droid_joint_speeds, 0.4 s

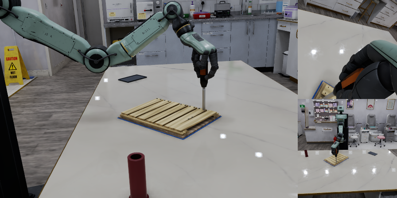R joints -14 50 74 -24 -95 37, 817 117 168, 1 3 -100, 86 -51 -1, 19, tips 21 37 148, 31 73 150, 9 77 149, -13 51 67. Torso joints 510. Base. Camera 870 -999 445, -23 92 -32, 97 22 -5

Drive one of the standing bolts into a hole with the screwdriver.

[0.00, 0.00, 0.01, 0.00, 0.00, 0.00, 1.00, 0.005, 0.000, -0.002, 0.000, 0.003, 0.003, -0.001, -0.003, -0.002, 0.000, 0.000, 0.000, 0.000, 0.000, 0.000, 0.000]
